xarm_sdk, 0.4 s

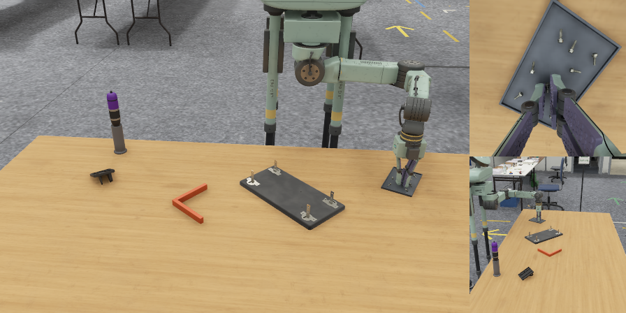R 610 296 21, 0 0 -100, -6 100 0, 6. Base. Camera 1841 -113 788, -86 -9 -50, -10 99 -1
arm.set_servo_cartesian([610.3, 296.0, 20.8, -179.9, 0.1, -176.4])
arm.set_gripper_position(43)
base.move(0.0, 0.0, 0.0)

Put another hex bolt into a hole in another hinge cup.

arm.set_servo_cartesian([609.9, 293.0, 42.2, -179.9, 0.2, -176.4])
arm.set_gripper_position(0)
base.move(0.0, -0.1, 0.0)
